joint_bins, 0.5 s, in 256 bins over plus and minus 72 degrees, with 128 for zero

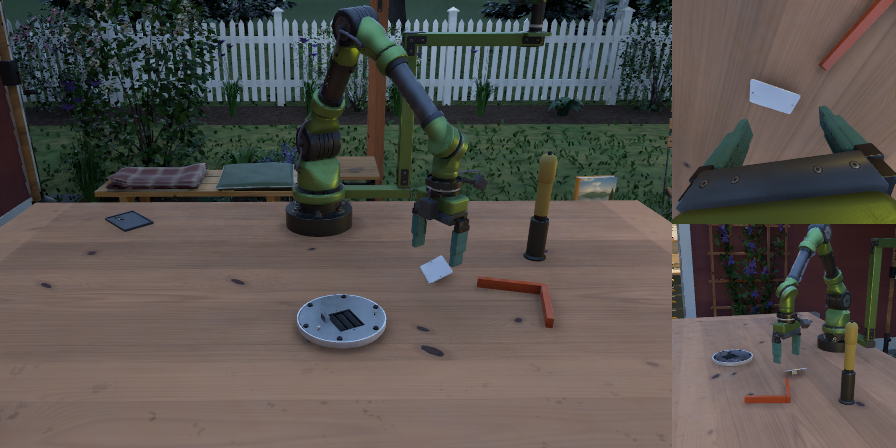R joints -29 25 11 109 -22 55 84, 308 242 70, -1 -2 -100, 82 58 -3, 94. Camera 1311 31 539, -92 1 -38, 1 100 0

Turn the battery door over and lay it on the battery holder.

113 128 120 131 136 120 180 255
